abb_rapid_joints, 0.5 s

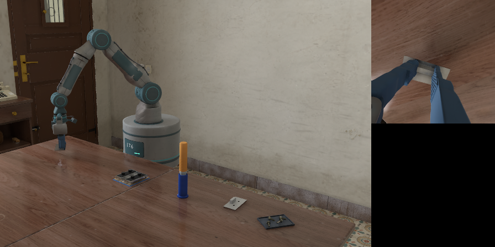R joints 25 37 113 1 30 14, 484 -214 817, 1 0 -100, 64 77 1, 34. Torso joints 142. Base. Camera 1737 1486 1505, -78 -56 -27, -59 81 1
MoveAbsJ [25.4,36.7,112.8,0.9,30.3,13.8], vmax, fine, tool0;
g_MoveTo 33.6;
Set_torso [141.5];
Set_base [0.0,0.0,0.0];

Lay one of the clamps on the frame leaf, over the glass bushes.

MoveAbsJ [13.5,30.7,118.1,3.5,31.6,35.1], vmax, fine, tool0;
g_MoveTo 24.3;
